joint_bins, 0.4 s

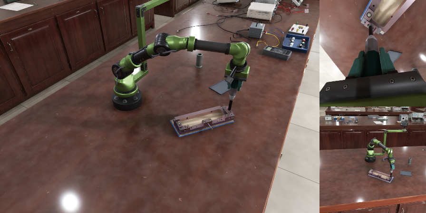R joints 4 49 35 52 -39 97 -107, 534 165 953, -3 28 -96, -99 -13 -1, 34. Camera 727 -774 1572, -42 65 -63, 85 53 -2

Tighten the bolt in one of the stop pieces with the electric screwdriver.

127 129 128 127 128 128 128 1
